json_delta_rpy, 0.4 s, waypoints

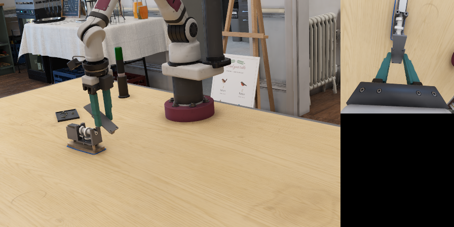R 386 64 107, -7 -12 -99, -98 -18 10, 33. Camera 1064 1154 505, -62 -73 -30, -74 66 -9

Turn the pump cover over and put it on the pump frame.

{"arm": {"position": {"x": 7.1, "y": -63.3, "z": 17.4}, "rotation": {"roll": 25.7, "pitch": 2.9, "yaw": -3.2}, "grip": 0.00}}
